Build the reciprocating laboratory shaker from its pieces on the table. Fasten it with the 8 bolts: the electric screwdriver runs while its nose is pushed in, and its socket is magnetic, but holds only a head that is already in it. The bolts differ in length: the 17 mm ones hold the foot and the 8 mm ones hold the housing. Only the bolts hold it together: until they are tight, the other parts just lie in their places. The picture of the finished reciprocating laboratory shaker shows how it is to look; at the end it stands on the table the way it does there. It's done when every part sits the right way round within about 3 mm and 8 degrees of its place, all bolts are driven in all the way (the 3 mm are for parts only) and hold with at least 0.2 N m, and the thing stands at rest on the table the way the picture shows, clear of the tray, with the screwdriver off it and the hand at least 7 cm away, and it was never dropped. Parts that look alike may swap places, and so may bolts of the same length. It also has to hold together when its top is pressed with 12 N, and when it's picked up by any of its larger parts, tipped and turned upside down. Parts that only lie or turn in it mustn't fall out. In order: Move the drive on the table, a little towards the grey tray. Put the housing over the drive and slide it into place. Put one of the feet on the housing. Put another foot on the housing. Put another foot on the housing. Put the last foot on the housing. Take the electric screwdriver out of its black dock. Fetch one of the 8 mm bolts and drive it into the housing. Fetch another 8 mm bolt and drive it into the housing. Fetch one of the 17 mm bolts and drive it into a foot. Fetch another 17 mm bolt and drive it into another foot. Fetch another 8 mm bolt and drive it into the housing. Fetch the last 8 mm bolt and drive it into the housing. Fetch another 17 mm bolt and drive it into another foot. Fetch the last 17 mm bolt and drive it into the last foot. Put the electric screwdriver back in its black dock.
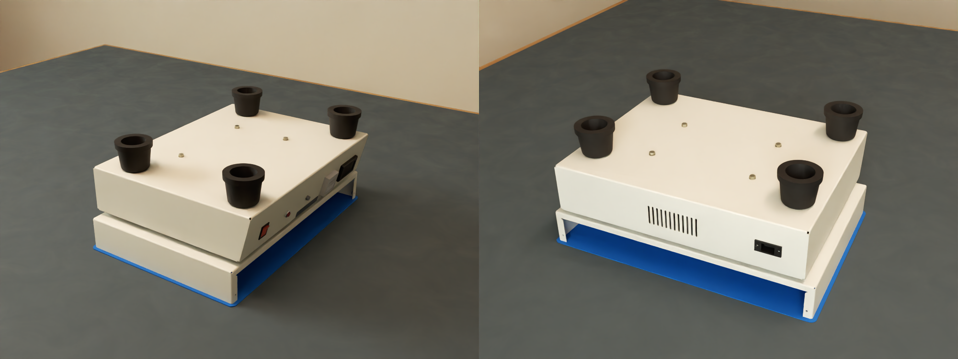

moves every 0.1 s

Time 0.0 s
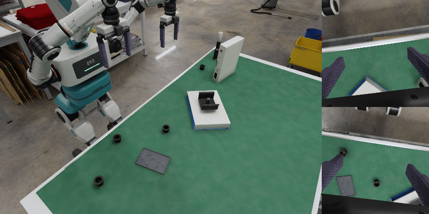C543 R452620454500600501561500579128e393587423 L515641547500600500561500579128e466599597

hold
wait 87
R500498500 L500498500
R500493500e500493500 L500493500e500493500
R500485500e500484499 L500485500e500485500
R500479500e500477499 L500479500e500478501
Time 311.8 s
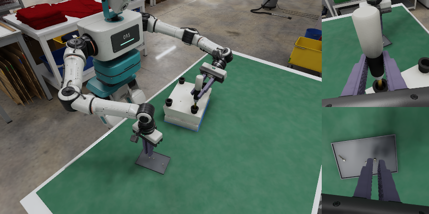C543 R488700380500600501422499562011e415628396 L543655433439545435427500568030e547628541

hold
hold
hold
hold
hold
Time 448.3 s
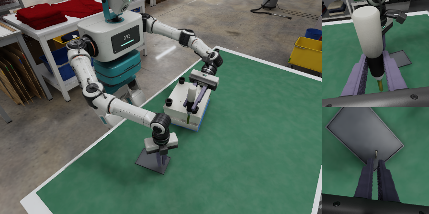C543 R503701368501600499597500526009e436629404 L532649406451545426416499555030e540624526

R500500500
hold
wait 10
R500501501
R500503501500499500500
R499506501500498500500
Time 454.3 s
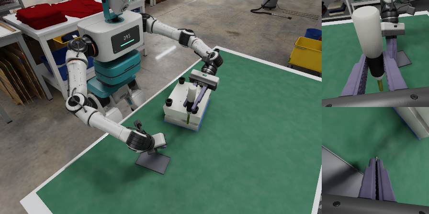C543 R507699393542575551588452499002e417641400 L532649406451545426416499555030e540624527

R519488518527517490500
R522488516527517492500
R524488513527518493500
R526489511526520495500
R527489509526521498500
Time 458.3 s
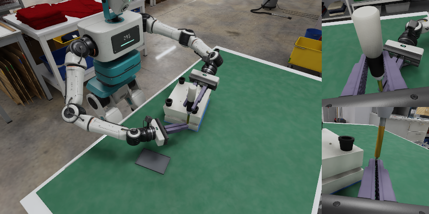C543 R535682409592514536537501407003e402663409 L532648406451545426416499555030e540624526

R501490501500500499500 L500501501500500499500
R501492500
R500493500
hold
hold
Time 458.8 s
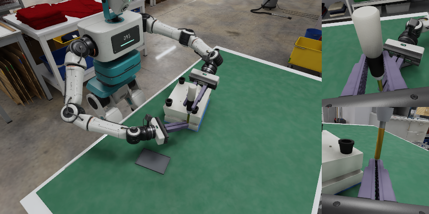C543 R535680409592515536536501407003e402661408 L532648406451545425416500555030e541624527

R500499501
R500504501
R500505501
R500502500
hold
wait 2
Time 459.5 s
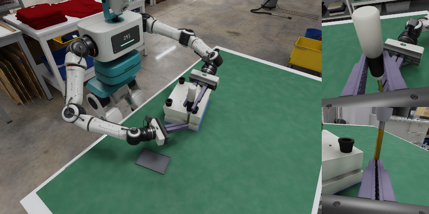C543 R535681409592514536536500407002e402662409 L532649406451545426416500555030e541624527

L500500500
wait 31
R500500500500500500514
hold
hold
hold
hold
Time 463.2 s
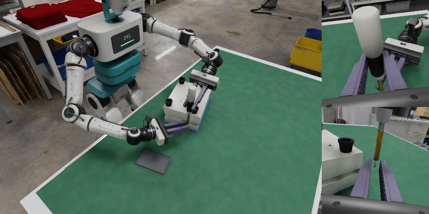C543 R535681409592514536536500407016e402662409 L532649406451546426416500555030e541624527

hold
R498501500 L500497500
R496501499 L499494500
R490499497 L499491503
R483498495500499499500 L499489508500501500500
R475496491500498499500 L499488516500503500500
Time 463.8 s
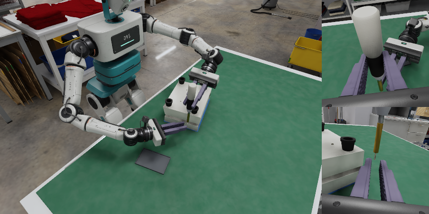C543 R532681408592514536537500407016e399662409 L532647407451546426416500555030e542623528

R467494488500498499500 L498488526499505500500
R463493486 L498490536499507500500
R465493486500500500500 L497494544500508501500
R472495488500501501500 L496496548500509501500
R480497492500502501500 L495498550500510500500
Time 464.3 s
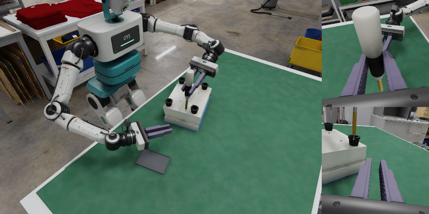C543 R513678401592514537537500407016e384658408 L530642428442545432424500565030e549624544

R489499496 L496500550500510500500
R496499498 L496501549500510501500
L497502549500510501500
L498501550501509500500
L499501550501509500500
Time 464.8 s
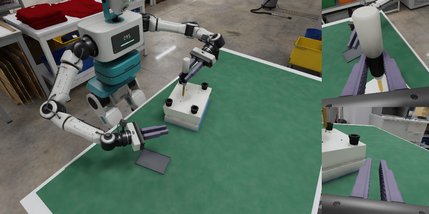C543 R510678399592514536536500407016e381656408 L529643452432545442435500576030e551626563

L499501549500509501500e500499530
L501501548500508501500
L503501549500507500500
L504500550500507500500
L505498549500507501500
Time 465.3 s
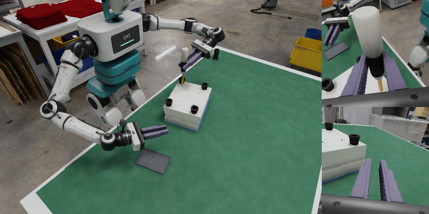C543 R510678400592514536536500407016e381656408 L530643482424546453447500585030e550626581

L505497546501506501500
L505497541501505500500
L504497532500504500500
L503498521500503501500
L502499512
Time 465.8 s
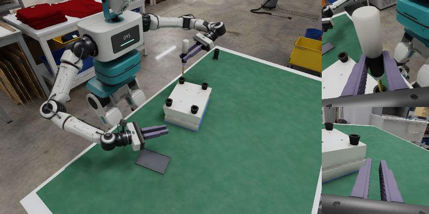C543 R510678400592514536536500407016e381656408 L532642502421546459454500589030e547625592

L501499505500501500500
hold
hold
hold
hold
hold
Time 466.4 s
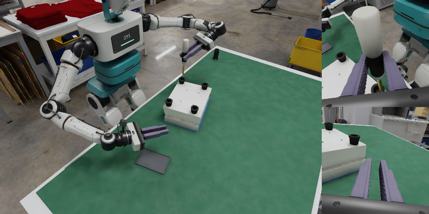C543 R510678400592514536536500407016e381656408 L532642503420546460455500589030e547625593

hold
hold
hold
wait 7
L499500497
L497500494
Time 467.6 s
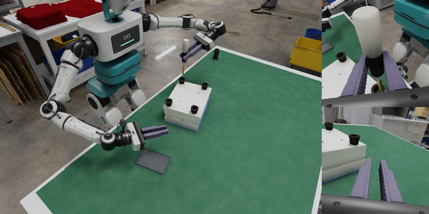C543 R510678400592514536536500407016e381656408 L532642503420546460455500589030e547625592

L496503491
L496506491
L498509494
L500512498
L500510500
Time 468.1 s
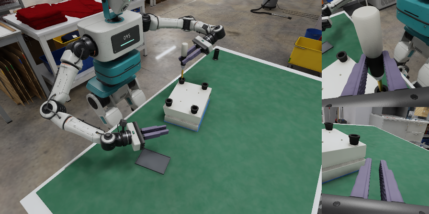C543 R510678400592514536536500407016e381656408 L531647499420546460455500589030e548627590

L500507500
L500505500
L500504500e500498501
L500502500
L500501500
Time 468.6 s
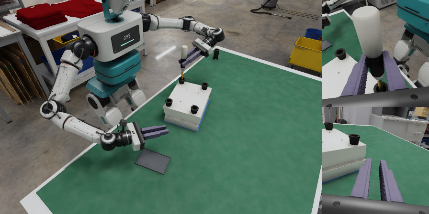C543 R510678400592514536536500407016e381656408 L531650499420546460455500589030e547628591

hold
hold
hold
hold
hold
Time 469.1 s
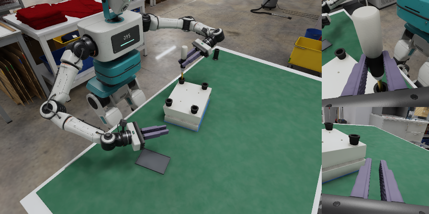C543 R510678400592514536536500407016e381656408 L531650499420546460455500589030e547628591

hold
hold
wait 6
L500501501
L499503502
L499504502
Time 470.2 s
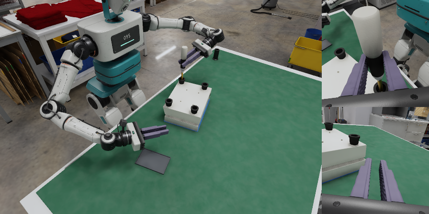C543 R510678400592514536536500407016e381656408 L530651500420546460455500589030e547628591

L499504501
L500503500
L500502500
hold
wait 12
L501500500
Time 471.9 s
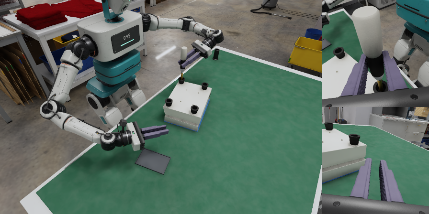C543 R510678400592514536536500407016e381656408 L530652500420545460455500589030e547628591

L501499499
hold
L500501499
hold
L501501499
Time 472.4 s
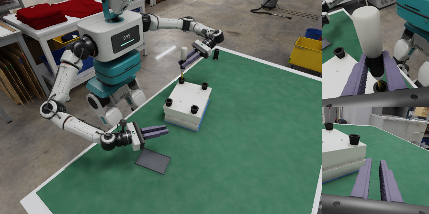C543 R510677400592514536536500407016e381656408 L531652499420546460455499589030e547628591

L500501499
L499501500
L499500501
L500501502
L501501502
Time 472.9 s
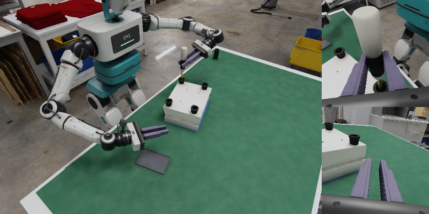C543 R510678400592514536536500407016e381656408 L531652500420546460455500589030e547628591

L502501500
hold
L500501498
L499501499
L499501500
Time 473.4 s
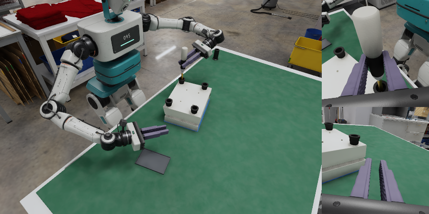C543 R510678400592514536536500407016e381656408 L531652499420546460455499589030e547628591

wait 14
L500499500
hold
L499500500
L500500499
L501500498
L500501498
